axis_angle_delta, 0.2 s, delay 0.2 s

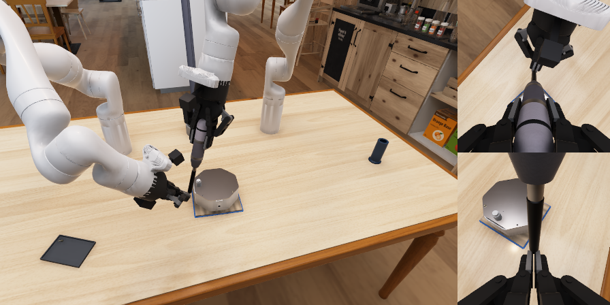R 524 -137 917, -28 59 -76, 90 44 1, 2. L 494 -73 1071, 13 -26 -96, -74 -67 8, 32. Camera 1028 -170 1438, -76 24 -61, 28 96 2

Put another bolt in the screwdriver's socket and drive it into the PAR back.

right position: 0.0 0.0 0.1; rotation: 0.83 0.55 0.06 0.3; gripper: 0.0
left position: 0.0 -0.1 -0.2; rotation: 0.08 -0.29 -0.95 2.9; gripper: 2.2
